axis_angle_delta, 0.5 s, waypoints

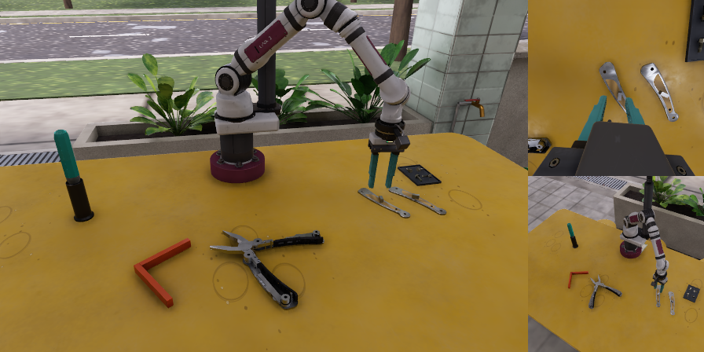R 251 352 59, -1 0 -100, 17 99 0, 34. Camera 1041 -95 548, -87 15 -48, 17 99 0

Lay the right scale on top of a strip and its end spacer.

position: 0.6 0.7 -3.9; rotation: -0.01 -0.69 0.73 0.7; gripper: 2.0
